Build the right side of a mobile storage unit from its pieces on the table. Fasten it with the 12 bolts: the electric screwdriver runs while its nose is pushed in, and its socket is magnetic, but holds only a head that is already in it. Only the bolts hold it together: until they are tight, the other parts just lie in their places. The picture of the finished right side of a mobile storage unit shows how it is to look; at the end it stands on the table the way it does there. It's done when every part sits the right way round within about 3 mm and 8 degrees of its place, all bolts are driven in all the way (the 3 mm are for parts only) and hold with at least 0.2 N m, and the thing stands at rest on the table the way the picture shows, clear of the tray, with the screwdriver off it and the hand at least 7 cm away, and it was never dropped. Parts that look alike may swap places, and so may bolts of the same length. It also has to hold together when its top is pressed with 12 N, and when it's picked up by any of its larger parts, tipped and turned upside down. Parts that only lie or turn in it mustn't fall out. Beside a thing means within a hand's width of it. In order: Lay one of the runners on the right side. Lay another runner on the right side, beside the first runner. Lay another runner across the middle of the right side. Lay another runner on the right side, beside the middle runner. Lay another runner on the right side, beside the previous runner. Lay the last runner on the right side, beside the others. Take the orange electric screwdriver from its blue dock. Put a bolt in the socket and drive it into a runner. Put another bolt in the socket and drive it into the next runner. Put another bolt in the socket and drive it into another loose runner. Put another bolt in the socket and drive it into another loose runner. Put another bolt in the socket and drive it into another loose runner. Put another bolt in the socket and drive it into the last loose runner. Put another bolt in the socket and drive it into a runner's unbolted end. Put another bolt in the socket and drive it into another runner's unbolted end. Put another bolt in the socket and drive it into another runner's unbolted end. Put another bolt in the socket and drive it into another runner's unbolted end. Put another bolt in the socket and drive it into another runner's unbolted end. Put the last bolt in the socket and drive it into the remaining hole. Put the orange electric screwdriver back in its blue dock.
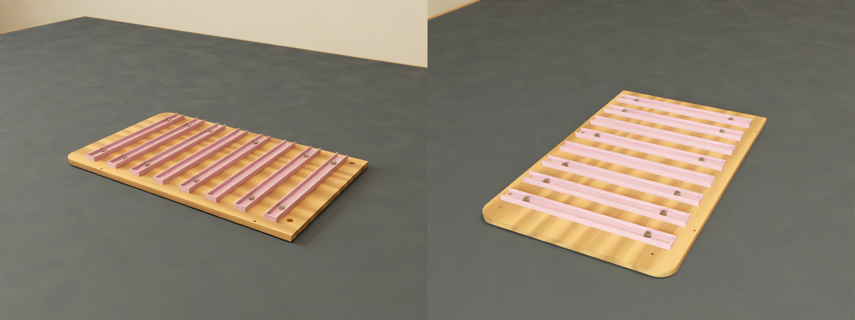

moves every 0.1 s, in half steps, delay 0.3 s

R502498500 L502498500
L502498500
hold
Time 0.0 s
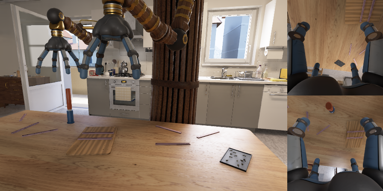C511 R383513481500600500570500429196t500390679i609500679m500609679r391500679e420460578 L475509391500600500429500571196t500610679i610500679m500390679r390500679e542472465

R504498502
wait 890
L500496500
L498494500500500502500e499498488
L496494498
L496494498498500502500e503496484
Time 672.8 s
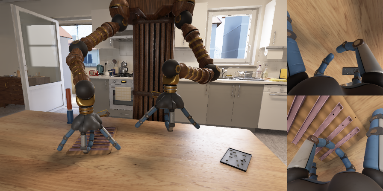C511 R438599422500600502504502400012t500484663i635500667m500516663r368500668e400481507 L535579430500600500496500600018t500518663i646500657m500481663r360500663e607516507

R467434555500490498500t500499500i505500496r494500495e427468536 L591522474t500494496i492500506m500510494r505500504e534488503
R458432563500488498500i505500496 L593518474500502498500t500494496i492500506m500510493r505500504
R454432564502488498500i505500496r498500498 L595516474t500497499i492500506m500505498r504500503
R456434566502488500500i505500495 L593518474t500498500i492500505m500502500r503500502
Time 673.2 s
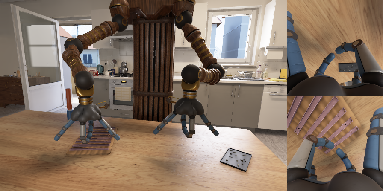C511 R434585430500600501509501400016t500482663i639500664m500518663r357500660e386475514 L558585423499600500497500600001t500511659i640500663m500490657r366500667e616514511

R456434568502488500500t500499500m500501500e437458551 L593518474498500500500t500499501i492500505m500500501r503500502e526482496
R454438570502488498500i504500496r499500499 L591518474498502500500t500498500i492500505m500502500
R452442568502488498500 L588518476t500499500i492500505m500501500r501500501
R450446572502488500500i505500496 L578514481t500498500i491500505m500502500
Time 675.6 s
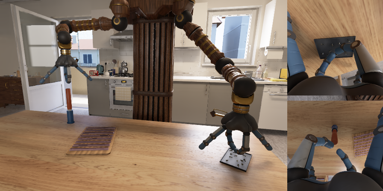C511 R377535513500600500554500416019t500481663i646500657m500520663r354500658e342430605 L600594411500600500500500600005t500512663i646500658m500488662r354500658e627505510

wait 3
Rt500496503i498500501m500504503r501500501
Rt500476514i490500508m500523514r510500508
Rt500448520i478500515m500549519r523500515
Rt500433516i470500518m500572515r531500519
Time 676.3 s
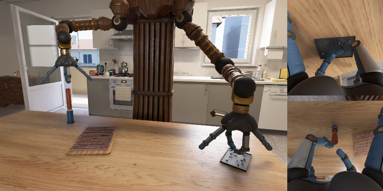C511 R377535513500600500554500416020t500480663i646500658m500520663r354500658e342430605 L600594411500600500500500600005t500512663i646500658m500488662r354500657e627505510

Rt500439503i473500514m500566504r527500514
Rt500457496i483500508m500547497
hold
Rm500509497
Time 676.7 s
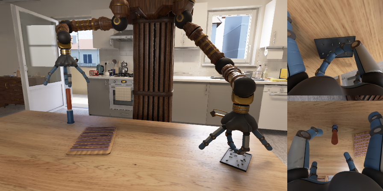C511 R377535513500600500554500416155t500413684i618500676m500587684r383500676e341430605 L600594411500600500500500600005t500512663i646500658m500488662r354500657e627505510

hold
hold
hold
hold
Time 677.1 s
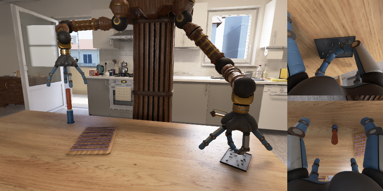C511 R377535513500600500554500416196t500390679i610500679m500609679r390500679e341430605 L600594411500600500500500600005t500512663i646500658m500488662r354500657e627505510

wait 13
L498504502500500502500
L494516501499498506500
L490526501499498510500
L488530499499500510500
L492530499499500508500
L498522500
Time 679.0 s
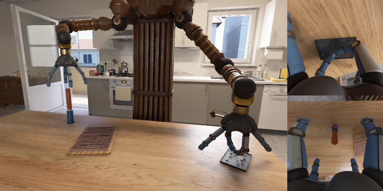C511 R377535513500600500554500416196t500390679i610500679m500610679r390500679e341430605 L598597411495600500499500600005t500512663i646500658m500488662r354500657e626507511

L502510502
L502504502
L502504502
Lm500499501r501500501
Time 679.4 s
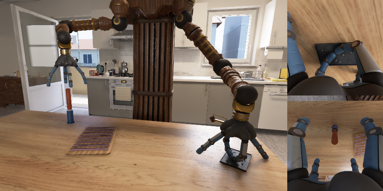C511 R377535513500600500554500416196t500390679i610500679m500610679r390500679e341430605 L597602411493600500499500600005t500512662i646500658m500488662r353500657e624507510

Lt500496501m500504501
hold
Lt500496501m500504501
Lt500501500m500501500
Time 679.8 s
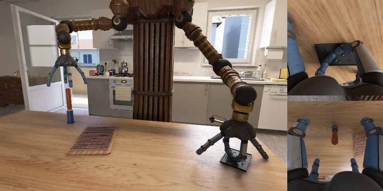C511 R377535513500600500554500416196t500390679i610500679m500610679r390500679e341430605 L597602411493600500499500600004t500512662i646500658m500488662r353500657e624507510

Lt500498498i496500504m500504497r504500503
Li493500506r507500506
Lm500503498
Lt500498499i492500506r507500506
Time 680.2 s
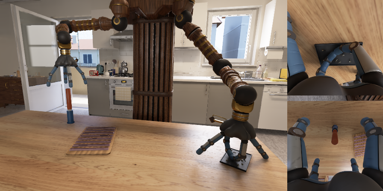C511 R377535513500600500554500416196t500390679i610500679m500610679r390500679e341430605 L597602411493600500499500600000t500508662i646500658m500492662r353500657e624508510

L500502502i492500506r507500506
Li492500506r508500506
L500502504i493500505
L500500504
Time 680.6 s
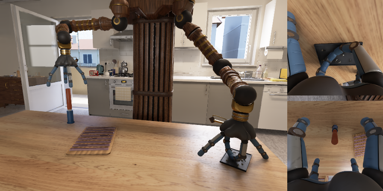C511 R377535513500600500554500416196t500390679i610500679m500610679r390500679e341430605 L597602411494600500499500600000t500508662i637500664m500493662r354500658e624507510

hold
Li498500501r508500506
L500500504
Li498500501
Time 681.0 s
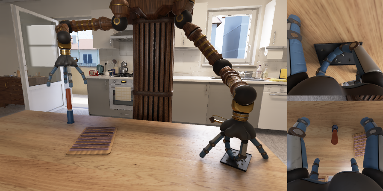C511 R377535513500600500554500416196t500390679i610500679m500610679r390500679e342430605 L597602411494600500499500600000t500508662i630500670m500493662r355500658e624508510

Li498500501
hold
hold
hold
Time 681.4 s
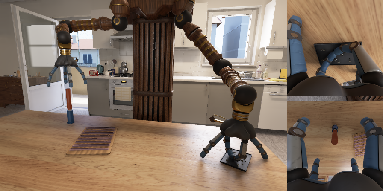C511 R377535513500600500554500416196t500390679i610500679m500610679r390500679e342430605 L597602411494600500499500600000t500507662i627500672m500493662r356500659e624508510

hold
hold
hold
hold
hold
hold
hold
hold
hold
hold
Lt500498499
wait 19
R502502500t500504499i496500500m500496500r504500500
R502510500t500506502i492500503m500491503r509500503
R500522502t500514504i479500506m500479506r521500506
R500540502t500525505i462500506m500462506r538500506
R500558500t500525503i462500503m500462503r538500503
R498576498t500525501i461500499m500461499r539500499
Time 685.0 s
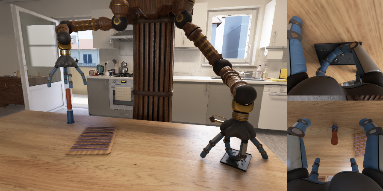C511 R377538513500600500554500416177t500400682i597500683m500597683r403500683e342432605 L598602411494600500499500600000t500507662i627500672m500493662r356500659e624508510

R498584500t500516498i478500496m500478496r522500496
R500576502t500527493i459500481m500459481r541500481e505546484
R502558502t500535487i469500483m500469483r531500483
R502536500t500534487i472500484m500471484r528500484
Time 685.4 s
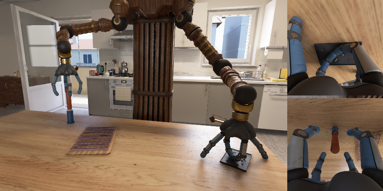C511 R376554512500600500554500416109t500428684i557500683m500556683r444500683e343443602 L597602411494600500499500600000t500507662i627500672m500493662r356500659e624508510

R500520502t500498501i523500508m500523508r477500508
R502508502t500480506i533500512m500534512r466500512
Ri533500511m500534511
Rm500516503
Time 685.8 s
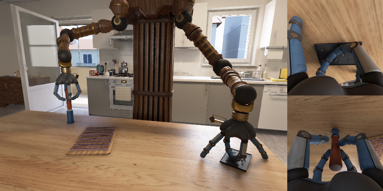C511 R376563512500600500554500416045t500462672i528500668m500527668r473500668e343449601 L597602411494600500499500600000t500507662i627500672m500493662r356500659e624508510

Ri505500500r495500500
hold
hold
hold
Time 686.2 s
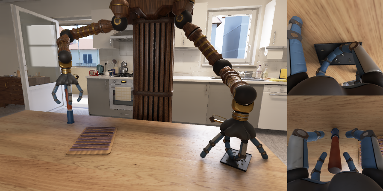C511 R376564512500600500554500416100t500440679i560500679m500560679r440500679e343449601 L597602411494600500499500600000t500507662i627500672m500493662r356500659e624508510

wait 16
R502502502
R502514500
R504524500498500498500
R504528500
R504526500
R504518500
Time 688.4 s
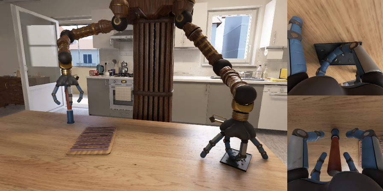C511 R377567512501600500554499416100t500440679i560500679m500560679r440500679e344451601 L597602411494600500499500600000t500507662i627500672m500493662r356500659e624508510

R502510500 L500502502
R502504502
hold
R500502502t500504500i496500500m500495500r504500500
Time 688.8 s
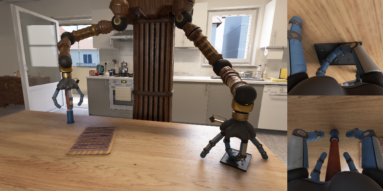C511 R377571512501600499554499416100t500440679i560500679m500560679r440500679e345454600 L597602411494600500499500600000t500507662i627500672m500493662r356500659e624508510

Rt500505500i495500500m500494500r505500500
hold
Rt500505500i495500500m500494500r505500500
Rt500505500i495500500m500494500r505500500
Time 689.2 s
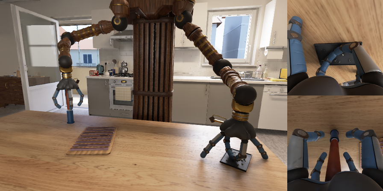C511 R377571512501600499554499416092t500444679i556500679m500556679r444500679e345454600 L597602411494600500499500600000t500507662i627500672m500493662r357500659e624508510

Rt500505500i495500500m500494500r505500500
Rt500505500i495500500m500494500r505500500
Rt500505500i495500500m500494500r505500500
Rt500505500i495500500m500494500r504500500
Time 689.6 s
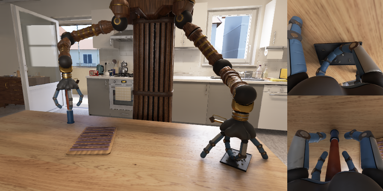C511 R377571512501600499554499416080t500449679i551500679m500549679r449500679e345454600 L598602411494600500499500600000t500507662i627500672m500493662r357500659e624508510

Rt500505500i495500500m500494500r504500500
Rt500505500i495500500m500494500r504500500
Rt500504500i495500500m500494500r504500500
Rt500504500i495500500m500494500r504500500
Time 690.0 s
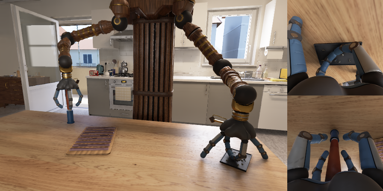C511 R377571512501600499554499416069t500455679i546500679m500543679r453500679e345454600 L598602411494600500499500600000t500507662i627500672m500493662r357500659e624508510

Rt500504500i495500500m500494500r504500500
Rt500504500i495500500m500494499r504500500
Rt500504500i495500500m500494499r504500500
Rt500504500i495500500m500494500r504500500 Lm499503498
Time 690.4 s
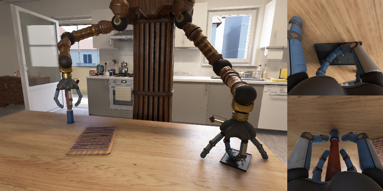C511 R377571512501600499554499416055t500461679i539500679m500535679r458500679e345454600 L598602411494600500499500600000t500507662i627500672m500493662r357500659e624508510

Rt500504500i495500500r504500500
Rt500504500i495500500m500496500r504500500
Rt500504500i495500500m500495500r504500500
Rt500504500i495500500m500495500r504500500 Lm500503498
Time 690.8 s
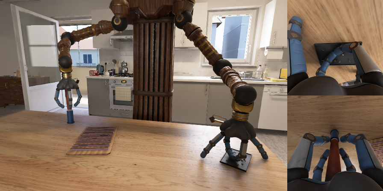C511 R377571512501600499554499416045t500465679i535500679m500530679r462500679e345454600 L598602411494600500499500600000t500507662i627500672m500493662r357500659e624508510

Rt500504500i495500500m500495500r505500500
Rt500504500i495500500m500494500r505500500
Rt500504500i495500500m500494500r505500500
Rt500504500i495500500m500494500r505500500
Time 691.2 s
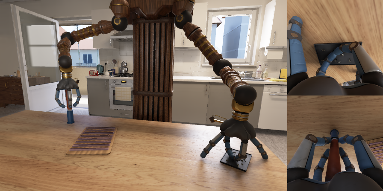C511 R377571512501600499554499416034t500471679i528500679m500524679r468500679e345454600 L598602411494600500499500600000t500507662i627500672m500493662r357500659e624508510

Rt500504500i494500499m500494499r505500500
Rt500499500i494500500m500499499r505500500
Rt500499500i495500500r505500500
Ri500499500r505500500
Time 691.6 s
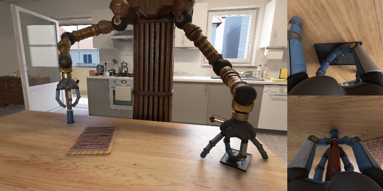C511 R377571512501600499554499416026t500474679i523500679m500520680r473500679e345454600 L598602411494600500499500600000t500507662i627500672m500493662r357500659e624508510

Rt500501500i498500499m500498499r501500500
Rt500510495i484500491m500484492r514500492
Rt500521488i468500480m500469480r529500481
Rt500530481i456500467m500457467r541500469
Rt500528482i458500468m500459468
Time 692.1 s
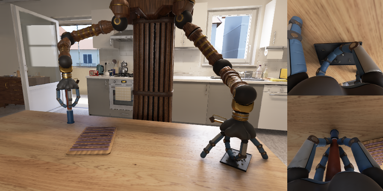C511 R377571512501600499554499416023t500475678i520500679m500518679r478500678e345454600 L598602411494600500499500600000t500507662i627500672m500493662r357500659e624508510

Rr539500471
hold
Rr539499471
hold
hold
hold
hold
hold
Rm501459468
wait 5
Rr539499472
Rt500527483
hold
Lm501503498
hold
hold
hold
hold
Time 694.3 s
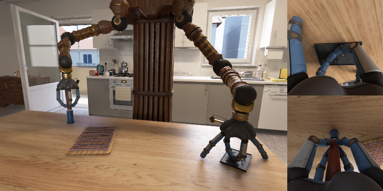C511 R377571512501600499554499416023t500476678i520500679m500518678r478500678e345454600 L598602411494600500499500600000t500507662i627500672m500493662r357500659e624508510

hold
hold
hold
hold
Rr538498472
hold
hold
hold
Ri458499468
Rm502459468
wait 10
Rm502459467
hold
hold
hold
Rr538498473
hold
hold
Lm500502498
hold
hold
Rt499527483
Rt499527483
Rt499527483
Rt499527483i458500467
Rt499527483
Rt499527483
R502492502t499527483 L500500502
R502482502t499527483 L498498502
R502462502t499527483 L498490502
R502442502t499527483 L500482502
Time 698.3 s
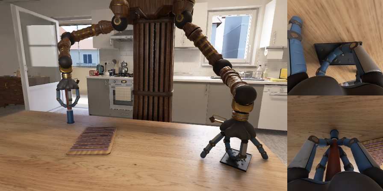C511 R377571512501600499554499416023t500476678i519500678m500518678r478500678e345454600 L597602411494600500499500600000t500507662i627500672m500492662r357500659e624508510

R502430502t499527483e490454499 L498468502500504504500r506500504e512488497
R502428502t499527483 L494454503500508504500r505500504
R502428500t499527483 L479458508499516508500
R502430502t499527483r538497473 L461468515499526510500r503500503
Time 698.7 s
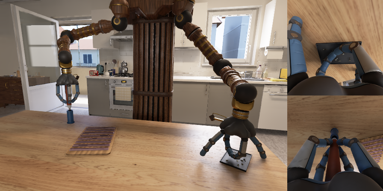C511 R377560512501600499554499416023t500476678i519500678m500518678r478500678e343447602 L596598411492600500501500600000t500507662i627500672m500492662r363500664e626507511

R504436498500496498500t499527483 L450472516499532512500r505500504
R508444495498494496500t499527483 L449472514499534512500r506500504
R521460484497490492500t499527483 L447474511499534512500r507500504
R532476475493482487500t499527483i458499467e497496486 L449476512499534514500e499488484
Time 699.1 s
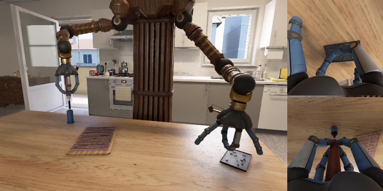C511 R378544512502600499555498417023t500476678i519500678m500518678r478500678e342438604 L587589413485599501522502598000t500507662i627500672m500492662r368500668e627507512

R541490467491476483500t499527483 L449476514499534514500
R545498464490474481500t499527483 L448474516499532512500
R549500462488474481500t499527483 L446474517499532512500
R549500464488472481500t499527483 L448472516497534514500
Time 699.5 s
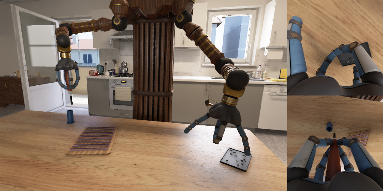C511 R384540506511599496564490424023t500476678i519500678m500518678r478500678e342437602 L576584415477597504543506590000t500507662i627500672m500492662r374500671e628505511

R549500464486472481500t499527483m502459467 L449474514497534516500
R549502462486474481500t499527483e504536476 L449476514495532516500
R550502460485474483500t499527483 L449478514495532514500e495494484
R552502460483474482500t499527483 L447476513495532514500
